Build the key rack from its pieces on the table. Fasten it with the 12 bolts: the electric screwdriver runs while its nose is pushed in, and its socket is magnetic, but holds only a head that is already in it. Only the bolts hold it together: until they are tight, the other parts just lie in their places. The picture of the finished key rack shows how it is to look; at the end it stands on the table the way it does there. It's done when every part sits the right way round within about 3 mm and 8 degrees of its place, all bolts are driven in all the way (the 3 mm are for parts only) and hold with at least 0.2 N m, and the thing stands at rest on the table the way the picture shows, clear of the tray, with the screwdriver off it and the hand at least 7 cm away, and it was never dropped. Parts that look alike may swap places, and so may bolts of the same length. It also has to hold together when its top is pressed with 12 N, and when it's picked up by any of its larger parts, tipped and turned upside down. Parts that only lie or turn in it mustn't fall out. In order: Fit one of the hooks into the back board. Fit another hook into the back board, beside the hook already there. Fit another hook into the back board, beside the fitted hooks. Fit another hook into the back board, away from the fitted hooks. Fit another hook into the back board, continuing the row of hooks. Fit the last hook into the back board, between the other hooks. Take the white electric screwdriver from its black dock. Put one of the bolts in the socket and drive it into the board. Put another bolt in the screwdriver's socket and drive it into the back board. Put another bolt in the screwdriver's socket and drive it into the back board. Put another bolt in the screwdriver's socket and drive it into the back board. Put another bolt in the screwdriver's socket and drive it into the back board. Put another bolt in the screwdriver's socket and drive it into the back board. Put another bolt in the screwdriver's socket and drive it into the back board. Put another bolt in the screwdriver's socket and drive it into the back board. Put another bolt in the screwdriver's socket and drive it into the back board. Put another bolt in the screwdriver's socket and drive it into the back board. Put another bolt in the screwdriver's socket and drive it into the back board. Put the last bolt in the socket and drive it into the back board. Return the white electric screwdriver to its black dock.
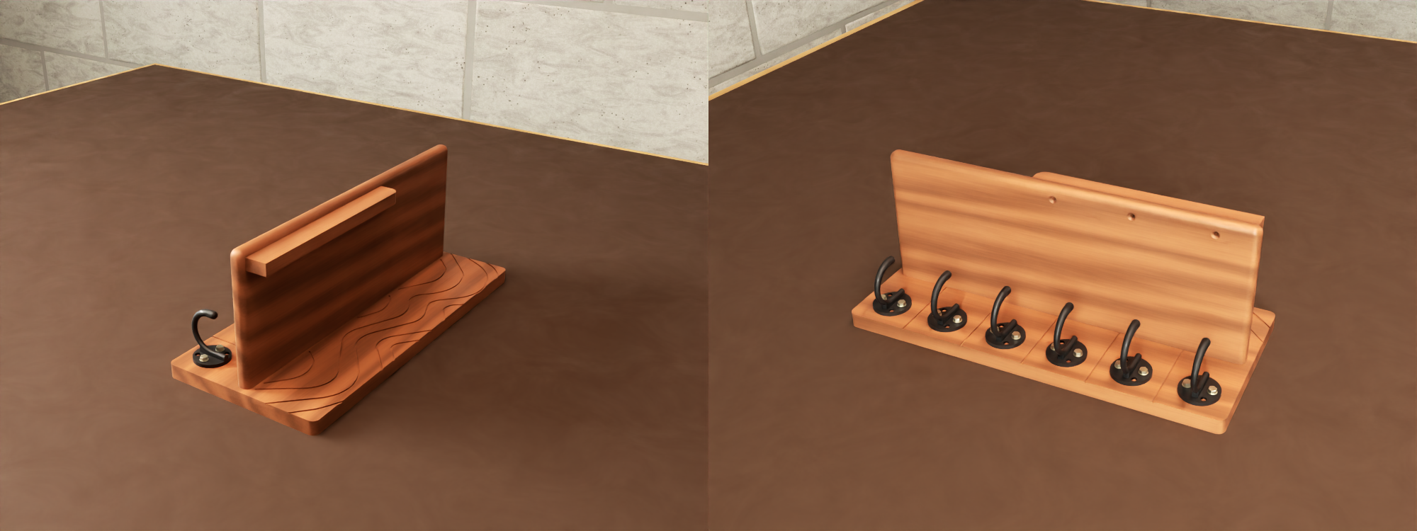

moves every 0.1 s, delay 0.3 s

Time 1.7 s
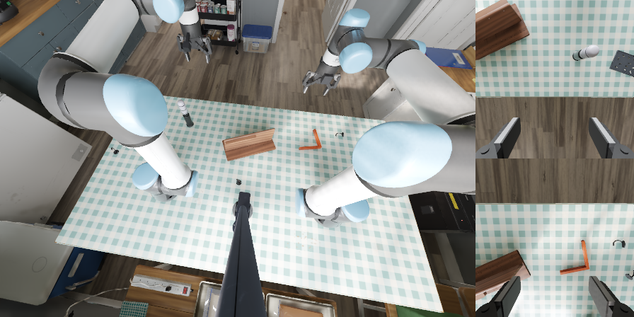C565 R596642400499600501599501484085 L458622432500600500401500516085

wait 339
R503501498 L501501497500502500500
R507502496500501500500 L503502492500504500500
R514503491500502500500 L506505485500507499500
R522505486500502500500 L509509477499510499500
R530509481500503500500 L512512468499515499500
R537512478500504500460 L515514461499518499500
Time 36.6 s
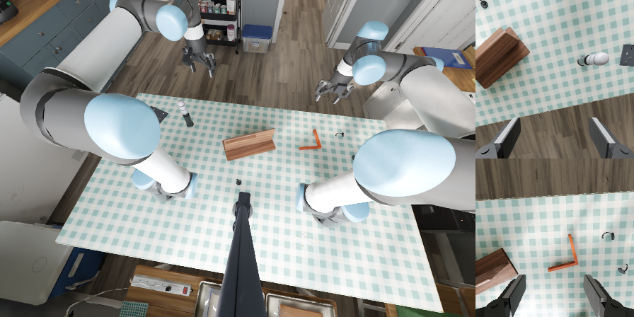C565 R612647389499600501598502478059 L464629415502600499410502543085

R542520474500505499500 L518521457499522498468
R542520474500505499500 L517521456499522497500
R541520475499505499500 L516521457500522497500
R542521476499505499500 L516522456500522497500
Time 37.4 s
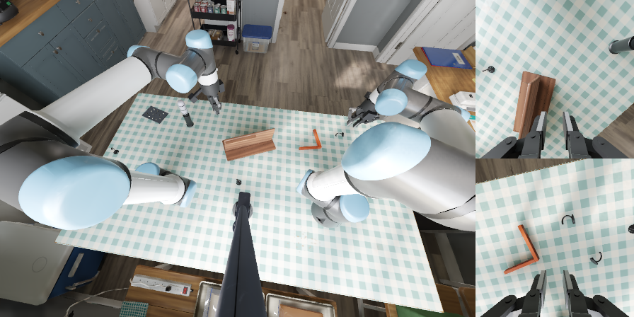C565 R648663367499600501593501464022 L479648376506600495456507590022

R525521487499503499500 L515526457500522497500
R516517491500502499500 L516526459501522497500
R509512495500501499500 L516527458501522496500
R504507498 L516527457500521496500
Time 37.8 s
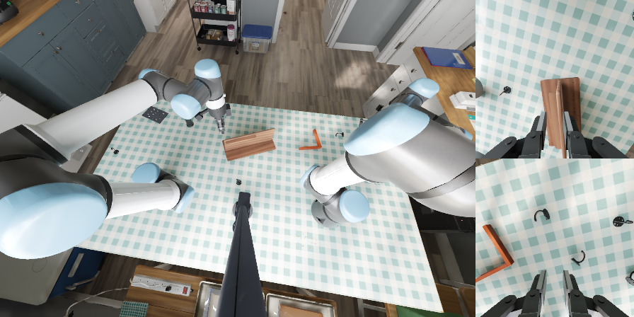C565 R664674358499600501591501459022 L486658357508599493489508599022

L516528457501522496500
L516529457501522496500
L516529459501521496500
L516529461501521496500
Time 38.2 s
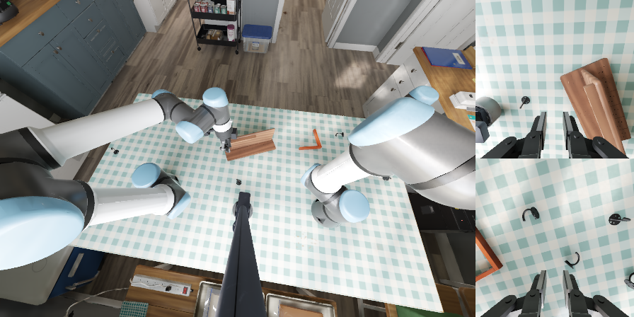C565 R667678356499600501590501457022 L492670338510599491522507597022

L513528465501519496500
L511527470500516496500
L509522477500512497500
L506517485500508497500
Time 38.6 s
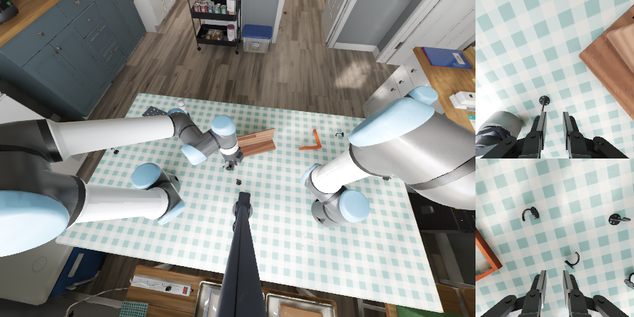C565 R667678356500600501590501457022 L499683321511599490552503585022

L503512492500505498500
L502507498
L501503500
hold
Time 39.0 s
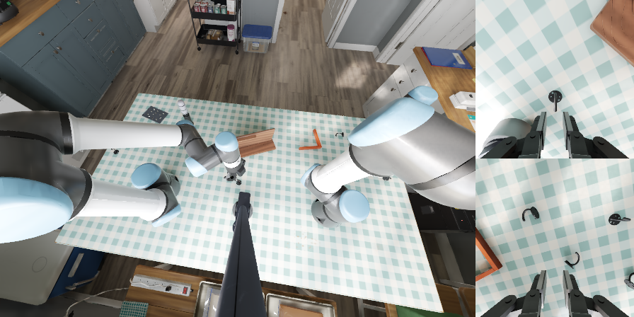C565 R667678356500600501590500457022 L502692311513599488566500575022

hold
hold
hold
hold
hold
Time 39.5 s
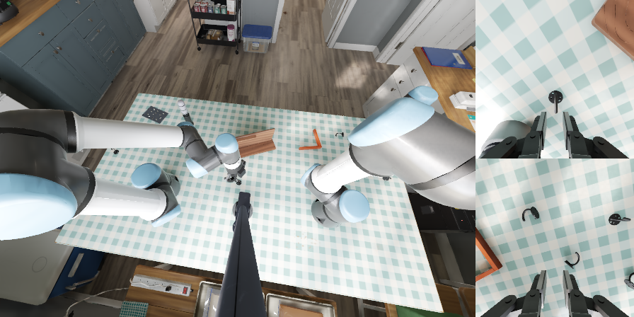C565 R667678356500600501590501457022 L502693311513598488566500575022

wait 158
R501502499500498501500 L501502500
R502503497501495502500 L501505500
R504505494502491504500 L500511500
R507507491502486505496 L499515500
R511511487503481508500 L500515501
R513514485505477510500 L500513501
R513517483507474511500 L500510500
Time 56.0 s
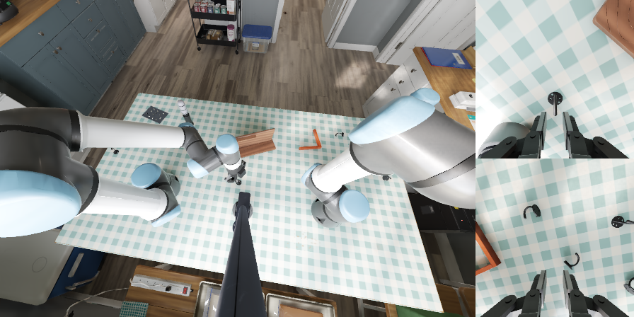C565 R668679355497600502593504464022 L502696311513598488566500575022

R512519484508473511500 L500506500500500500478
R510519485507475510500 L500503500
R508518487506480508500
R505516490505485505500
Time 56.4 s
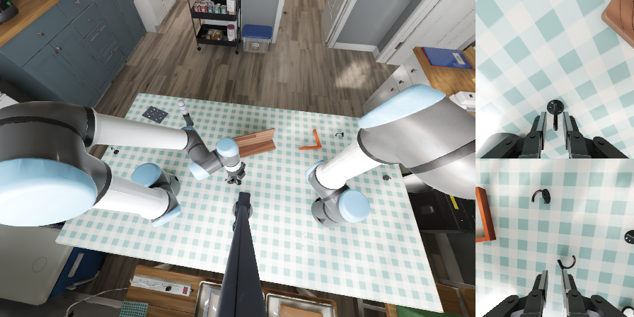C565 R673685349482598506598518498018 L502702312513598488566500575022

R502512494504490504500
R500508497502494502500
R499505499
R499502500 L500501500
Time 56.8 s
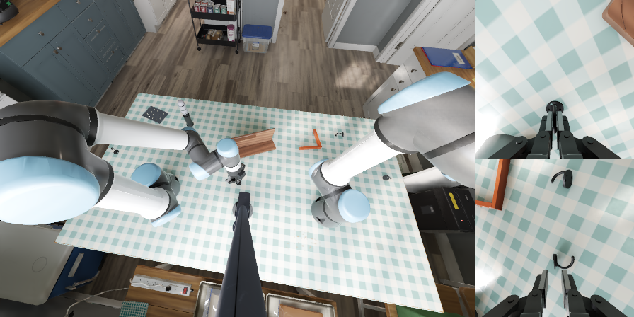C565 R676693343468595508591528530018 L502702312513598488566500575005

hold
hold
hold
hold
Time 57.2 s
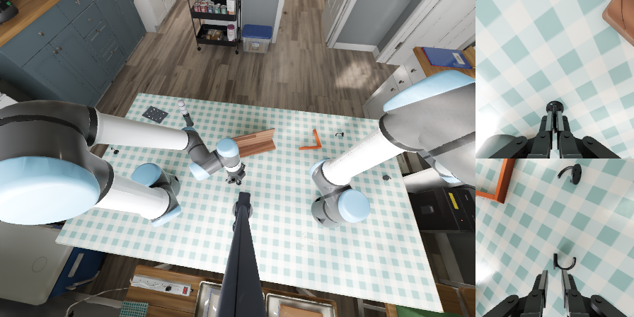C565 R676696342466594508589529536018 L502702312513598488566500575005

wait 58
R500501500 L500500500
R499503501 L500498500
R497506501499499500500 L501494501
R495511501 L503487504500501500500
R494514501498499501500 L505481509500502500500
R494514501 L508475516500504500500
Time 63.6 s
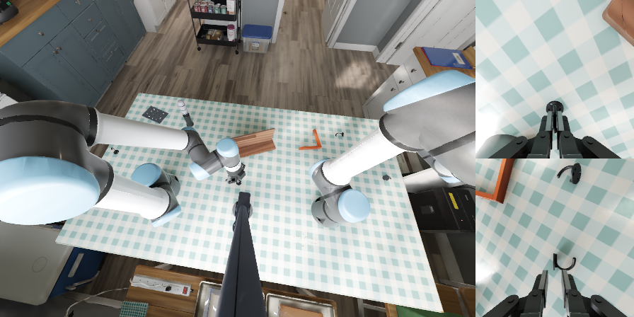C565 R676696342466594508589529535018 L502702312513598488566500575005

R495512501 L510470522500505500500
R496509501 L511465529500506500500
R498505501500500500481 L512464534500508501500
R499502501 L511465539500509501500
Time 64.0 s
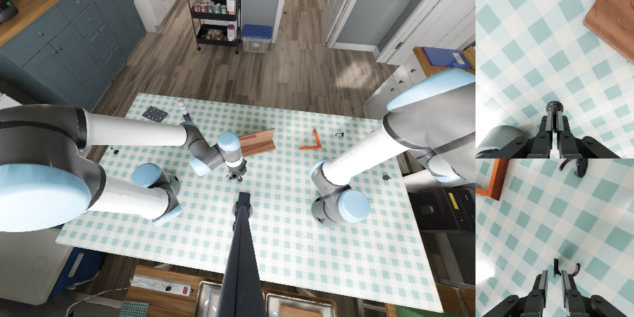C565 R674701343465594505588531536018 L504694315513598488569500573005

L509468542501508501500
L509470544501508500500
L510472545500509500500
L512477546500508501500
